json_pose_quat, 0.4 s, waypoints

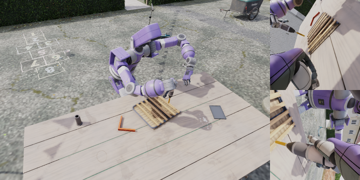R 580 -62 261, 36 70 -62, -91 41 -7, 0, tips 72 92 79, 21 34 81, 5 36 71, -12 43 47. L 528 212 97, 38 2 -92, -8 100 -1, 0, tips 18 -40 106, 19 -54 107, 7 -44 68, -10 -42 60. Base. Camera 1062 -961 1063, -55 53 -64, 70 72 -1
{"right": {"position": [0.580, -0.062, 0.261], "rotation": [0.384, -0.500, 0.746, 0.212], "gripper": 0.000, "thumb": [0.072, 0.092, 0.079], "index": [0.021, 0.034, 0.081], "middle": [0.005, 0.036, 0.071], "ring": [-0.012, 0.043, 0.047]}, "left": {"position": [0.528, 0.212, 0.097], "rotation": [0.196, -0.039, 0.980, 0.003], "gripper": 0.000, "thumb": [0.018, -0.040, 0.106], "index": [0.019, -0.054, 0.107], "middle": [0.007, -0.044, 0.068], "ring": [-0.010, -0.042, 0.060]}, "base": [0.000, 0.000, 0.000]}

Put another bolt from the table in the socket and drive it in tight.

{"right": {"position": [0.630, 0.009, 0.245], "rotation": [0.400, -0.407, 0.797, 0.200], "thumb": [0.065, 0.095, 0.081], "index": [0.021, 0.032, 0.074], "middle": [0.005, 0.037, 0.064], "ring": [-0.013, 0.045, 0.046]}, "left": {"position": [0.524, 0.179, 0.089], "rotation": [0.328, 0.155, 0.930, -0.060], "thumb": [0.018, -0.042, 0.105], "index": [0.019, -0.052, 0.106]}}
